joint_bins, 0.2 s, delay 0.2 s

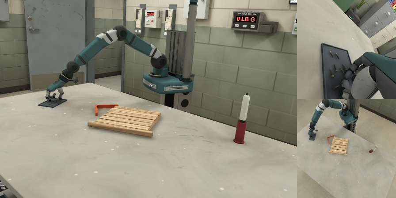R joints -2 52 79 11 -6, 760 38 -1, 3 -7 -100, 99 13 2, 0, tips 17 36 106, 19 58 108, 7 44 75. Torso joints 508. Base. Camera 905 1599 501, -42 -86 -29, -90 42 6

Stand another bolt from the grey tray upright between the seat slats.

128 129 127 128 128 0 128 128 128 128 128 128 128 128 128 128 128 128 128
